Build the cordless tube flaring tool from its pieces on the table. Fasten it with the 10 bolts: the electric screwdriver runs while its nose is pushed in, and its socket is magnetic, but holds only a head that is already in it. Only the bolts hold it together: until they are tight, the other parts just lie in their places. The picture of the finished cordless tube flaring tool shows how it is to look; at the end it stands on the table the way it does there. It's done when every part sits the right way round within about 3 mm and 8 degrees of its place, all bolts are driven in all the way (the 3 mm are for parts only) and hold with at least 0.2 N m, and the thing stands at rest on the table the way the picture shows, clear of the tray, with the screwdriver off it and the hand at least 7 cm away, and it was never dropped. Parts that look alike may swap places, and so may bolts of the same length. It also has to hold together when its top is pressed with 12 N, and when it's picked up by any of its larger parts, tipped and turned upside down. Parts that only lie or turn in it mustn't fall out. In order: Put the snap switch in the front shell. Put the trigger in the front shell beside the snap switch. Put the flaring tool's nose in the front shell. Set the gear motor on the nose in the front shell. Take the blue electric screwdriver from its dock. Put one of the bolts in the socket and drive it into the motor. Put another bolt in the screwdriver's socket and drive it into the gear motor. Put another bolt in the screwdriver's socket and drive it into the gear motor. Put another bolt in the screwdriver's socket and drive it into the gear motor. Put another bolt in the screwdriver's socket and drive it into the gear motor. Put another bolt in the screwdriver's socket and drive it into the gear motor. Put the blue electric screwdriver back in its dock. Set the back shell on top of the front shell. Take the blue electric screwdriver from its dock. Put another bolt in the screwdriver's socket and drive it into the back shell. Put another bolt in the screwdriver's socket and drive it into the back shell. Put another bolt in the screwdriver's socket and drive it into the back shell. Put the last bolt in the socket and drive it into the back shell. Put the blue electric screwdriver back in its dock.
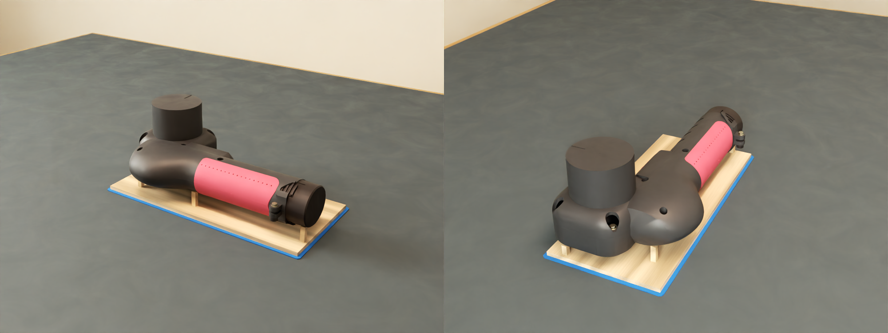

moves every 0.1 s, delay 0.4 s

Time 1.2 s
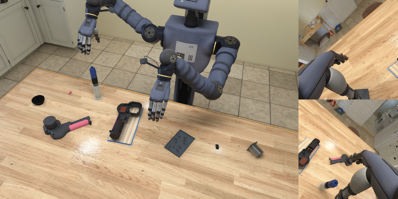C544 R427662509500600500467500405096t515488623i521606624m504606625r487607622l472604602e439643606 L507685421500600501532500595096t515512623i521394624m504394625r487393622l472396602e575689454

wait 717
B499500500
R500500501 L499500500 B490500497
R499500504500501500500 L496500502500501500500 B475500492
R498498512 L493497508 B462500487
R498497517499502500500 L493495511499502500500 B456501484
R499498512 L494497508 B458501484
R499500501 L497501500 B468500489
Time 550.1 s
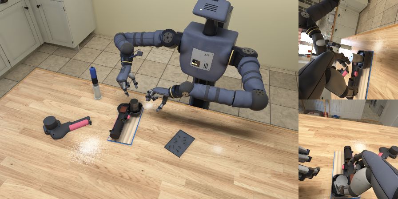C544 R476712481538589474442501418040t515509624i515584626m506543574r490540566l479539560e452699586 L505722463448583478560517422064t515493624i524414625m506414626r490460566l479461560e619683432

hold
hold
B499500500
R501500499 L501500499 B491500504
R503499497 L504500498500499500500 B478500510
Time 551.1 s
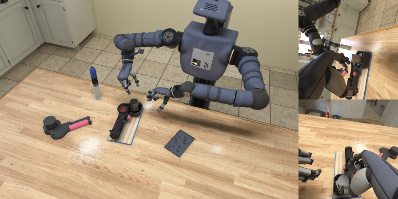C544 R479710482539589475443502418040t515509624i515584626m506543574r490540566l479539560e453700587 L508722464449583477562517423064t515493624i524414625m506414626r490460566l479461560e624683437

R498501500 L498500500500500500500 B464499515
R495501503500501500500 L494501502500502500500 B478500509
R492501507500503500500 L489502504500503500500 B490500498
R487502511500504500500 L484502507501504500500 B487500483
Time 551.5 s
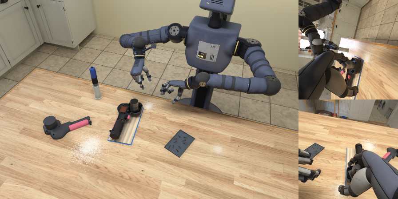C544 R497710493541589479452501412040t515509624i515584626m506543574r490540566l479539560e461704592 L528721478451583472569517429064t515493624i524414625m506414626r490460566l479461560e644682459

R482501519500505500500 L480500512500505500500 B475501466
R482497529500506500500e507442551 L479497522499506500500 B465501453
R487496531499506500500e514429547 L483496525499506500500 B462502451
R494497517e512457526 L492498513 B467501458
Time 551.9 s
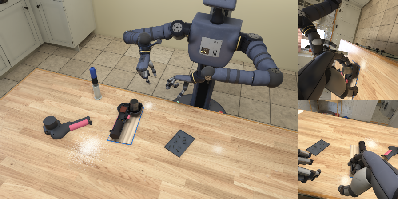C544 R502709503541589479452501412040t515509624i515584626m506543574r490540566l479539560e465702602 L533721488451582471569517430064t515493624i524414625m506414626r490460566l479461560e650683471

R502501495500500500500 L502502495500499500500 B479500475
R508502475501496500500e484546471 L511502479501496500500
R511503470501494499500 L516503476501494500500
R510501477501495500500 L514502482501495500500
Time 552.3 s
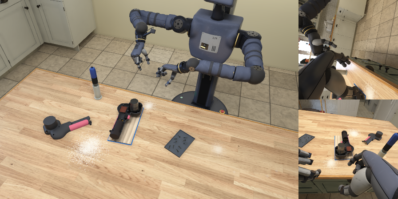C544 R491709539536589470435501424040t515509624i515584626m506543574r490540566l479539560e478680650 L518721518447583482553516417064t515493624i524414625m506414626r490460566l479461560e630684480

R507500490 L509499493
R504498498500499500500e498511490
R501499499e499509495 L501500500
L500501499500499500500
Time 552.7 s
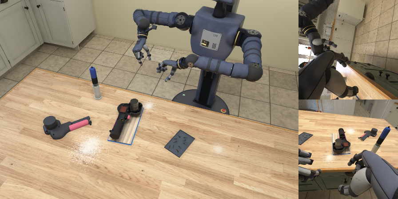C544 R494710543536588470435501424040t515509624i515584626m506543574r490540566l479539560e479692653 L520722521447583482553517417064t515493624i524414625m506414626r490460566l479461560e632683483

R500500499
hold
hold
hold
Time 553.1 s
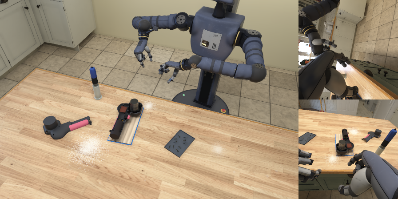C544 R495710540537589472437502422040t515509624i515584626m506543574r490540566l479539560e478700645 L523722519447583482555517418064t515493624i524414625m506414626r490460566l479461560e635684482

hold
hold
hold
hold
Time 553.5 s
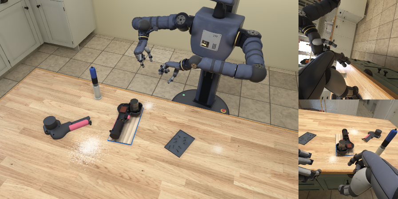C544 R496710540537589472437502422040t515509624i515584626m506543574r490540566l479539560e478699645 L523722519447583481556517419064t515493624i524414625m506414626r490460566l479461560e635683482

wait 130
Rt503501500i500503500m500500501
Rt518511501i503518497m499502515r500499504l500500501
Rt544534492i508537490m498525544r499505529l500500513
Rt551558475i511550476m498576546r494542553l491521540
Rt532568462i515542472m500604513r488594534l477562538
Rt513549468m501585485r489599501l473579512
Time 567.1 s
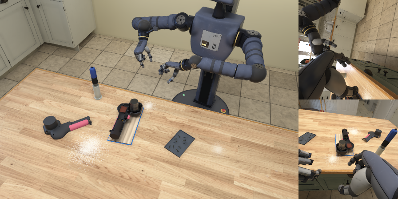C544 R496710540537589472437502422040t520511625i516589625m506543578r490540567l479539560e478699645 L523722519447583481556517419064t515493624i524414625m506414626r490460566l479461560e635683482

Rt501523483i508511488m502541477r494565478l477565482
Rt499507495m501515485r498524481l492531478
Rt498503499r499509490
hold
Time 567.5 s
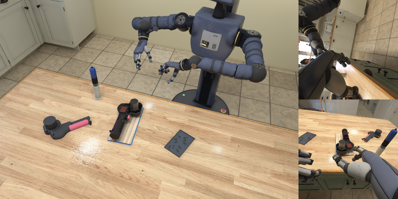C544 R496710540537589472437502422048t571572597i529640601m505630620r481603621l465576606e478699645 L523722519447583481556517419064t515493624i524414625m506414626r490460566l479461560e635683482

Rm500503496
hold
hold
hold
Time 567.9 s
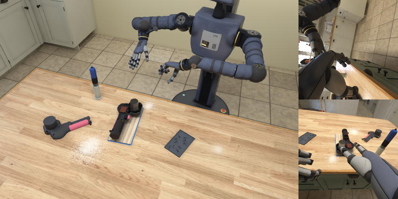C544 R496710540537589472437502422049t570587587i534646593m506656600r477648594l451624582e478699645 L523722519447583481556517419064t515493624i524414625m506414626r490460566l479461560e635683482

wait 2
R500498500
R500491500
R499483500
R496475498499500499500
R491468496498501498500
R483464494495502496500
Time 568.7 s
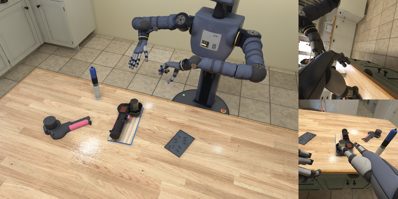C544 R495709540537589472437502423049t569588587i534646593m506657598r477648593l451624582e478699645 L523722519447583481556517419064t515493624i524414625m506414626r490460566l479461560e635683482

R473466491492503494500
R463474488489504491500
R457483486488505490500
R454489486487506490500
